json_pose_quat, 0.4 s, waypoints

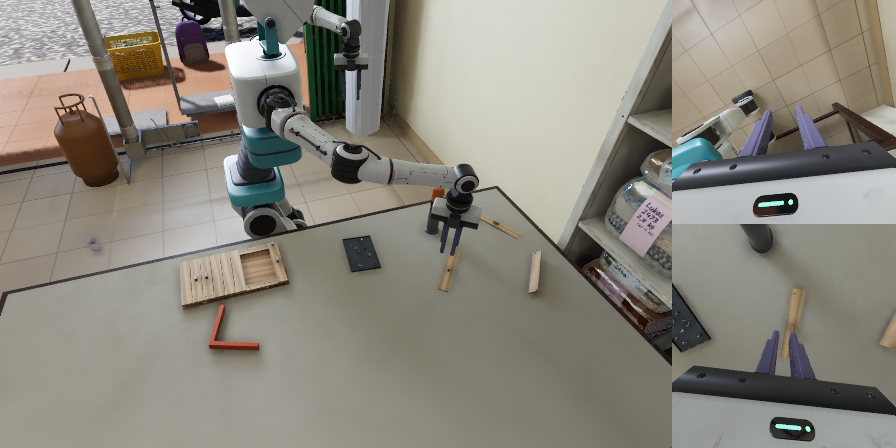R 452 -609 849, -1 1 -100, 79 -61 -1, 19. L 400 171 994, 1 0 -100, 95 -30 1, 43. Base. Camera -112 -1394 1761, 20 72 -66, 96 -28 -2
{"right": {"position": [0.452, -0.609, 0.849], "rotation": [0.005, -0.897, -0.442, 0.001], "gripper": 0.019}, "left": {"position": [0.400, 0.171, 0.994], "rotation": [0.003, 0.807, 0.591, 0.004], "gripper": 0.043}, "base": [0.000, 0.000, 0.000]}

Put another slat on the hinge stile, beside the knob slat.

{"right": {"position": [0.452, -0.631, 0.826], "rotation": [-0.001, -0.908, -0.419, 0.001]}, "left": {"position": [0.400, 0.171, 0.993], "rotation": [0.002, 0.807, 0.591, 0.003]}}
